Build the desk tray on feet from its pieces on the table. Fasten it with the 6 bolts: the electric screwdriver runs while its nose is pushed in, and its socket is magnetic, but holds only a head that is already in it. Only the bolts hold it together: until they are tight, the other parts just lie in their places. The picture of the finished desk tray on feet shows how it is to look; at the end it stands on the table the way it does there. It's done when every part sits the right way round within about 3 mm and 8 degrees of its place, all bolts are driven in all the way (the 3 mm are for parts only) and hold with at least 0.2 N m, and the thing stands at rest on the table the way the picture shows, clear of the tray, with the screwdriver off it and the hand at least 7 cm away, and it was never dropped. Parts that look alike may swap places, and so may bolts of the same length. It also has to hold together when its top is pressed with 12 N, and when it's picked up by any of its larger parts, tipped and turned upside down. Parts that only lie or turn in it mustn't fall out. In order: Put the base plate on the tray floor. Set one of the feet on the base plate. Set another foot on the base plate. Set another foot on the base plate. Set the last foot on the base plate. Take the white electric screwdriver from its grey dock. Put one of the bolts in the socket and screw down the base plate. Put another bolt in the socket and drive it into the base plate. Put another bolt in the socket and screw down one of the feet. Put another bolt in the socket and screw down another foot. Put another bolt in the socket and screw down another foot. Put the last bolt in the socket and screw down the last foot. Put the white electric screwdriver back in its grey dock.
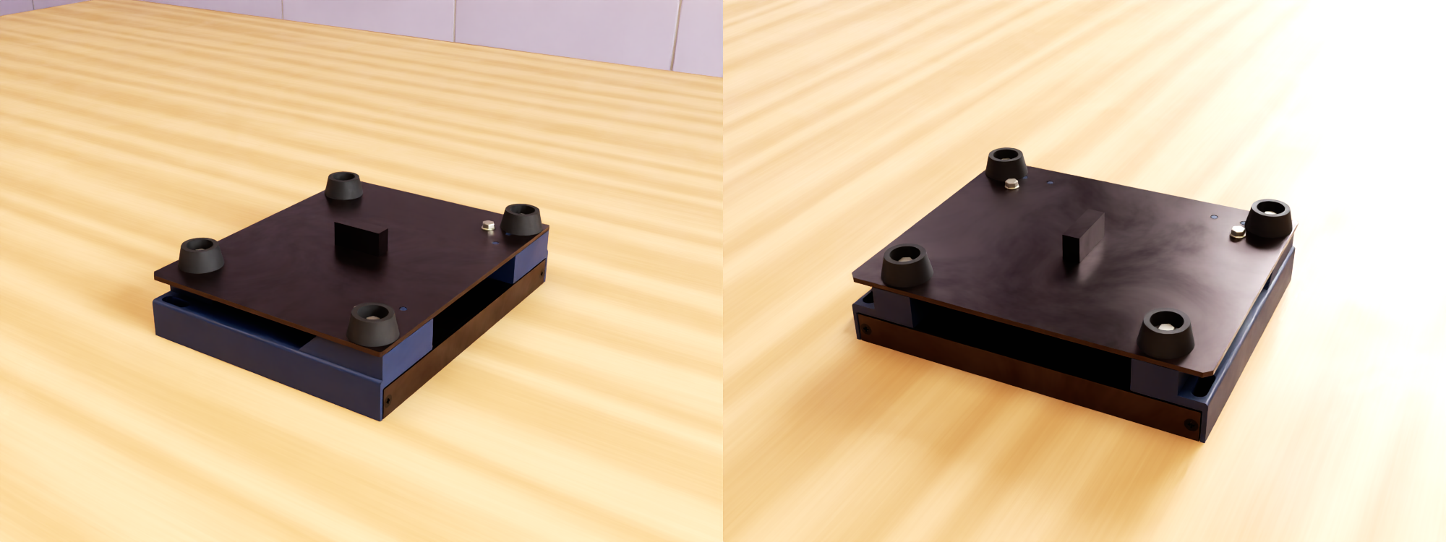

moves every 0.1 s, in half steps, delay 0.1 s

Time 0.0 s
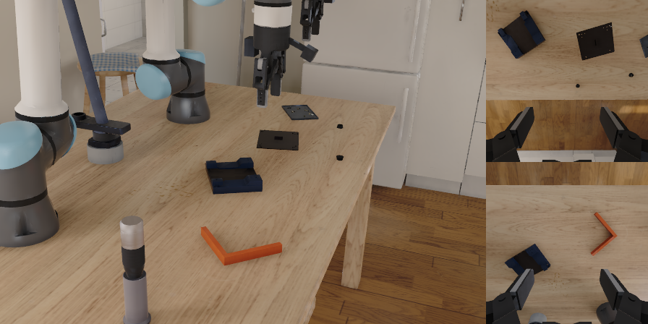C523 R516592549500600500465500406085 L546575637500600501535499594085

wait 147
L499506504
L496514510500498500500
L493530517500496500460
L490546523500496500460
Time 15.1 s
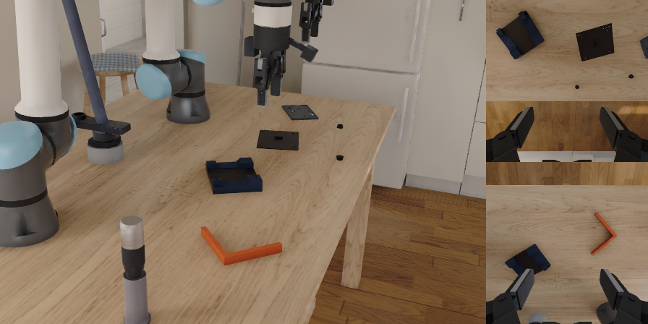C523 R516592549500600500465500406085 L546578638500600501534499594085

L488562532500494500460
L486570541500492500473
L483576546500492500500
L481582549501492498500
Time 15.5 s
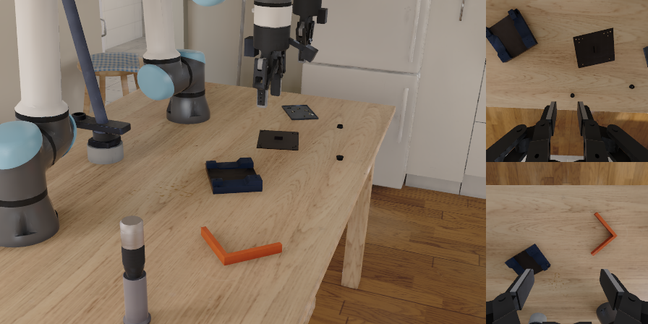C523 R516592549500600500465500406085 L543592646499600501529500596031

L479584548500492497500
L479584548500490497500
L480582547500490500500
L480580547500492500500
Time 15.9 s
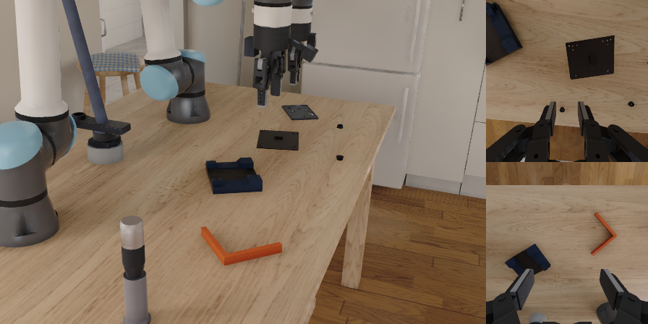C523 R516592549500600500465500406085 L538611657500600501522499597031

L483580546501492498500
L485580545501492498500
L485582545501492498500
L485584545500492500500
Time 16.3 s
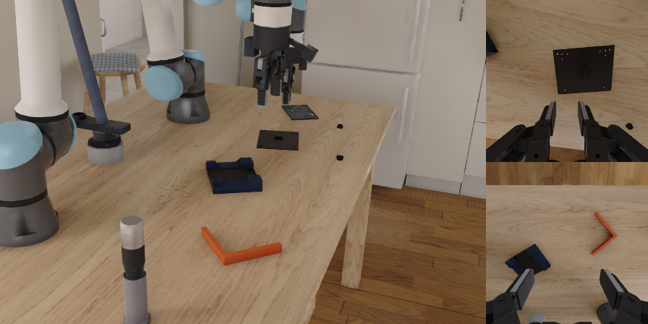C523 R516592549500600500465500406085 L534629667500600501516499599031

L485578545500492500500
L484566539501492498500
L488552529
L493536520501498498500
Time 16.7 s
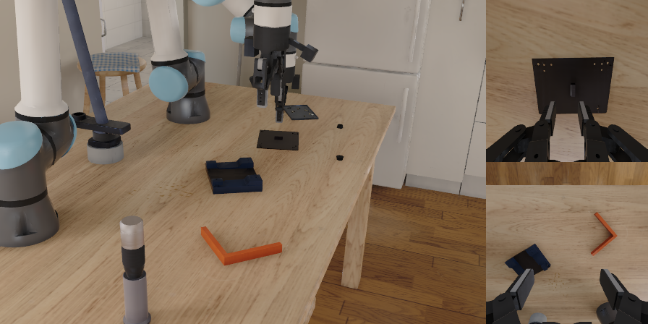C523 R516592549500600500465500406085 L531645676499600501510499599031

L497520513
L499508504500498500500
hold
hold
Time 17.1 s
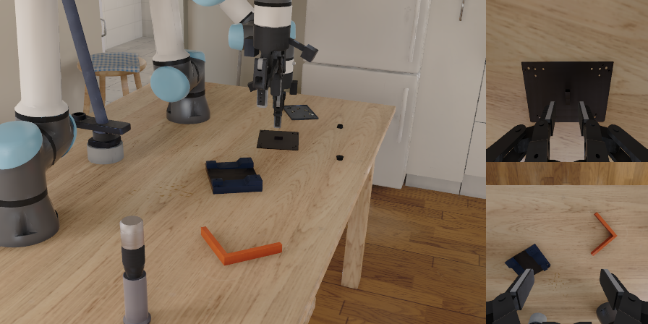C523 R516592549500600500465500406085 L530649678500600501509499600031

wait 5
L502504501
L503518500
L503528500
L504528501
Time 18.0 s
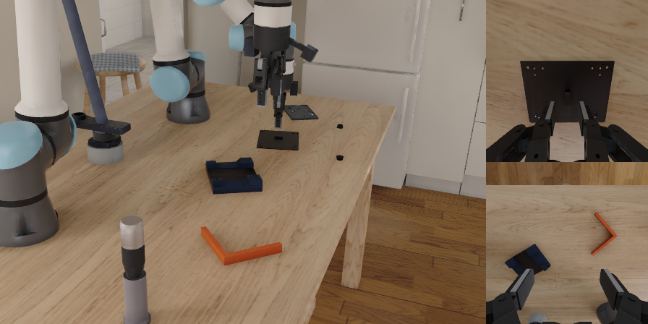C523 R516592549500600500465500406085 L531650678500600501509499600031

L504526501
L504526501
L502524501
L500520500
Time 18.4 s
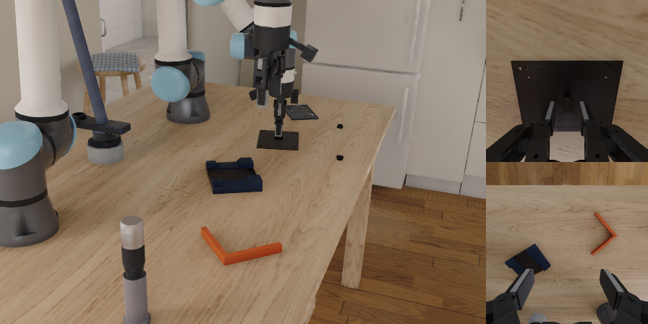C523 R516592549500600500465500406085 L531657678499600501509499600031

L500514500
L500506500
L500502500498500499469
L500500500
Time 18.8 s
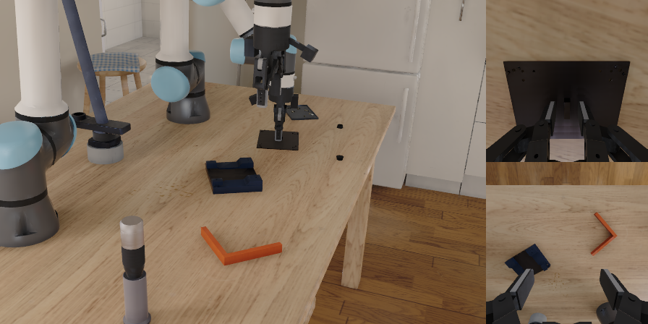C523 R516592549500600500465500406085 L531660678499600501509499600031

hold
hold
hold
hold
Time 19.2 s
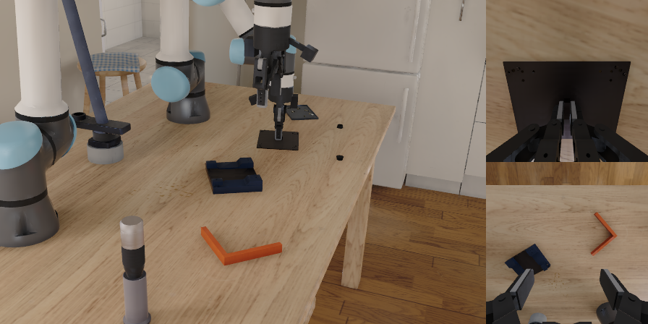C523 R516592549500600500465500406085 L531660678500600500509500600007

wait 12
R494504495 L500494500
R485508487500502500460 L500486500
R471514472500504500460 L500476500
R457520457500506500460 L498464499502502501500
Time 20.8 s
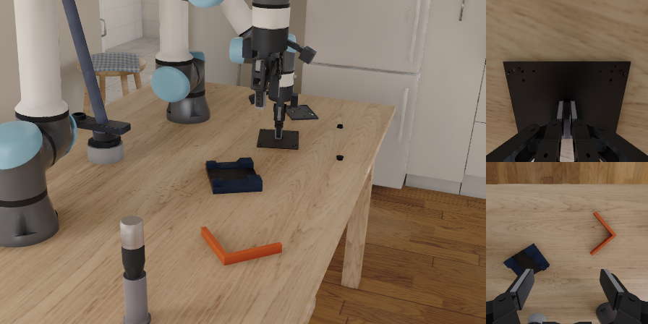C523 R515593547500600500465500406081 L531658678500600500509500600007

R442524444500508500483 L494458492502510501500
R432528435500510500500 L490456484501518498500
R427530431500510500500 L484464473500532500500
R429528432499510502500 L476472463500546500500
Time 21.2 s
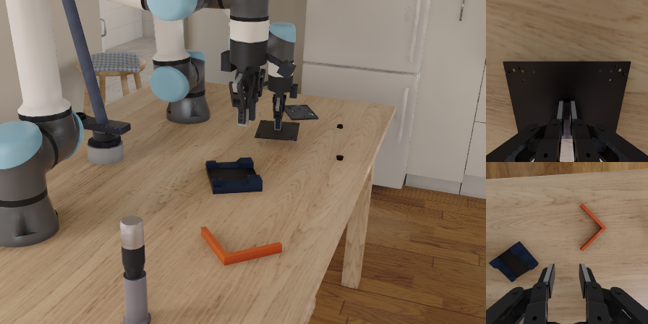C523 R503598536500600500459500409034 L530650677501600501516499599007

R430528431499510502500 L470476455500554500500
R430530431497510500500 L467480453500560500500
R432530432497510500500 L467484450500562500500
R432530432499510502500 L467484447499564502500
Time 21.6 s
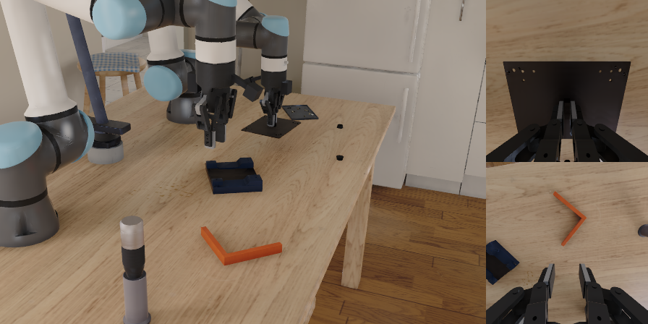C523 R487605520500600500452500412034 L524645668501600501554499584007

R432530432499510502500 L465484448499564502500
R429528432499510502500 L464484450500564500500
R429528435499510502500 L467484450500562500500
R426528433499510502500 L468484448499562502500
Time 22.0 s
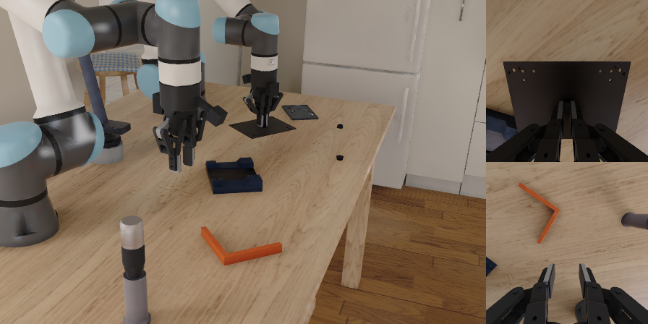C523 R472612506500600500446500416034 L517641656501600501587498549007

R428528434499510502500 L470484450499562502500
R430530434499510502500 L467484450500562500500
R432530432499510502500 L466486451500562500500
R432530432499510502500 L464486450499562502500
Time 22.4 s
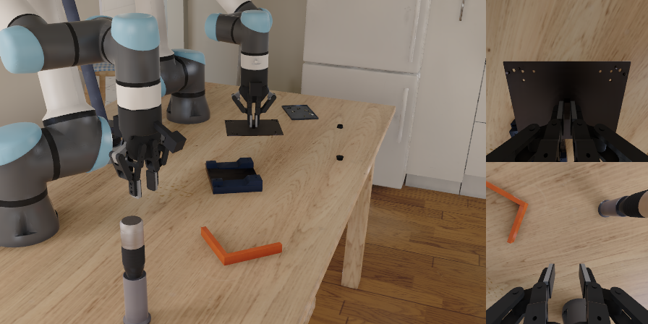C523 R456618491500600501440501420034 L510638645501600501600499503007

R433530434499510502500 L466490451499562502500
R433528431499510502500 L467496453499562502500
R433532431497516503500 L468502451499562502500
R435536432497526503500 L467508450500564500500
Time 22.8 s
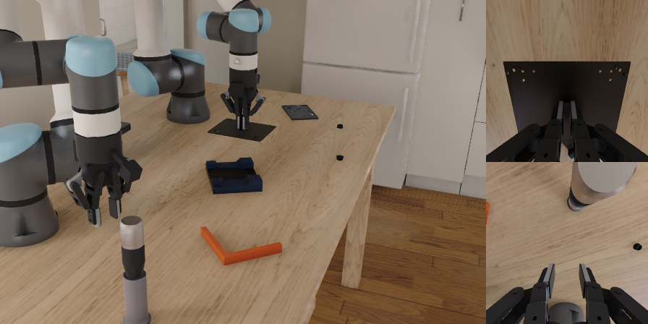C523 R441625476501600501434501425034 L502636634501600501590500455007

R436542433499540502500 L467512450500564500500
R436548436499552502500 L467514450499562502500
R436552439499562502500 L467514450497560500500
R436554439499570502500 L467516453497558500500
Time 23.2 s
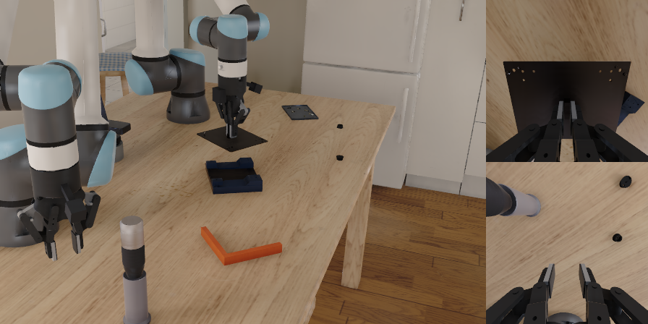C523 R426634462500600501415501447034 L495638623501600501558501418007

R438554438499574502500 L473520461499548502500
R438554438497574503500 L479526469500538500500
R444548446497568503500 L487528481498524499500
R451540452497560500500 L494526492497512500500
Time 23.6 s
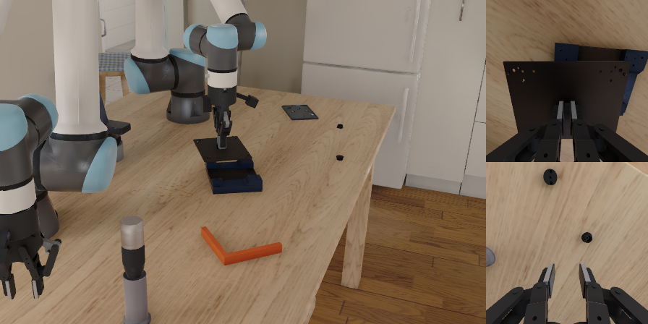C523 R412646449500600501400500499034 L489643614501600501523501403007

R465528461497544500500 L498518496
R476518473499528502500 L500508497500500500500
R486510485499516502500 L500504500
hold
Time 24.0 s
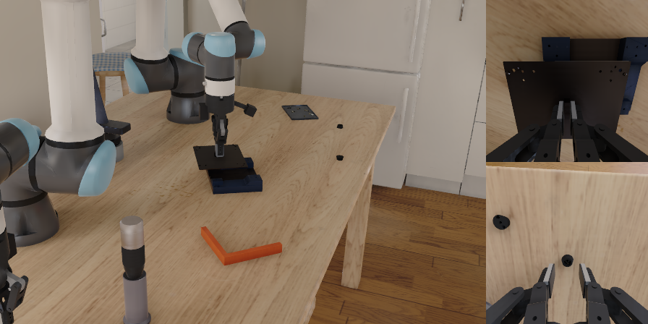C523 R404653441500600501405500533034 L488647612500600500518500402007

R501500498
hold
hold
R500500500
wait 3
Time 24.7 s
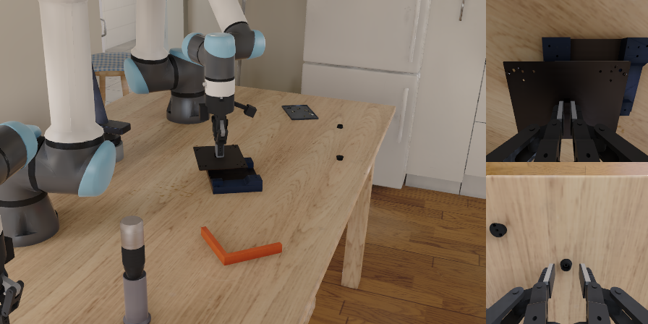C523 R404653440500600500406500535034 L488648612500600500518500402007

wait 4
R500502500
R503510505 L508502491
R506520511 L519504482
R506524511 L524506479
R505524510 L524506476
